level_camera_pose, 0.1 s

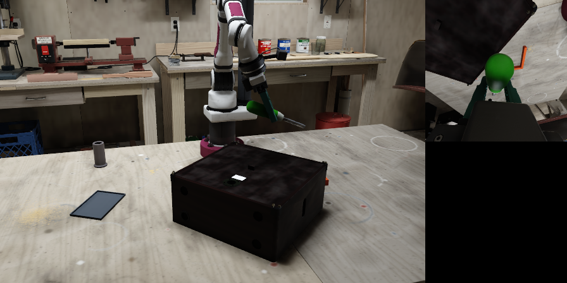R 168 297 1039, 40 90 15, 3 -18 98, 29. Camera 553, 0 34 94, 100 0 0
R542574510540590515503482598029

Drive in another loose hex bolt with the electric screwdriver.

R546574507542590507476504597000
